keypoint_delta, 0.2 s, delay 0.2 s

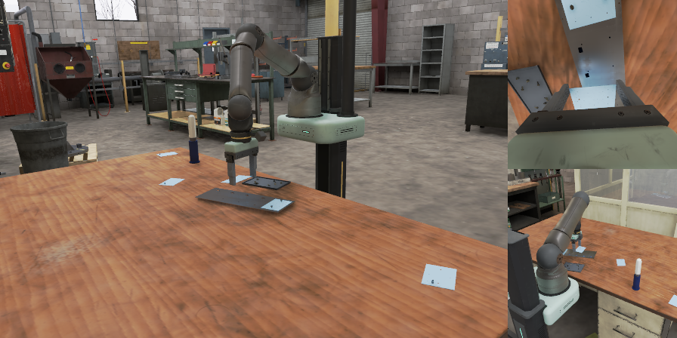R -48 377 1303, 0 100 1, -64 1 -77, 89. Base. Camera 1209, -1 26 97, 100 3 0

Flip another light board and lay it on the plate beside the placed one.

R558504442488501503511500497
